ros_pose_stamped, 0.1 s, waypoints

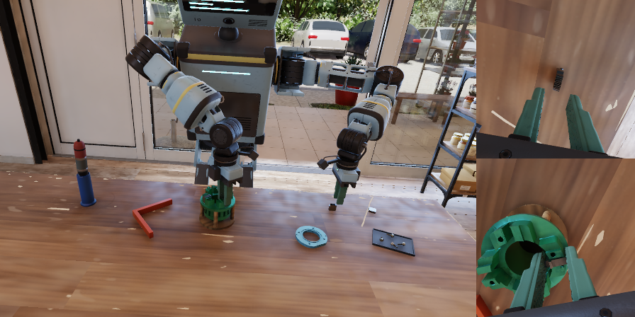R 509 29 100, -1 1 -100, 82 58 0, 24. L 390 408 50, 1 0 -100, -100 0 -1, 26. Base. Camera 1282 63 609, -90 0 -44, -3 100 5
right_pose: {position: {x: 0.5085, y: 0.0291, z: 0.0997}, orientation: {x: -0.461, y: -0.888, z: -0.005, w: 0.006}}
right_gripper: {position: 0.0237}
left_pose: {position: {x: 0.3902, y: 0.4084, z: 0.0505}, orientation: {x: -0.707, y: 0.707, z: -0.002, w: 0.002}}
left_gripper: {position: 0.0265}
base: {forward: 0.0000, left: 0.0000, turn_left: 0.000}

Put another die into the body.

right_pose: {position: {x: 0.5075, y: 0.0293, z: 0.0977}, orientation: {x: -0.461, y: -0.888, z: -0.005, w: 0.006}}
right_gripper: {position: 0.0008}
left_pose: {position: {x: 0.3886, y: 0.4079, z: 0.0468}, orientation: {x: -0.707, y: 0.707, z: -0.001, w: 0.002}}
